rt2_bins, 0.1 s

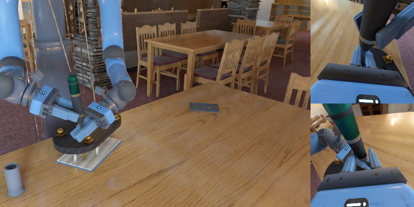R 523 -131 212, 52 77 -37, 78 -61 -16, 37. L 526 -134 135, 17 -88 -45, -98 -20 1, 14. Base. Camera 1292 -403 573, -74 55 -38, 58 81 3

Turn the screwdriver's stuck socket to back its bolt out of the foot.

0 129 128 128 130 129 129 156 128 128 128 128 127 134 255 128 128 128
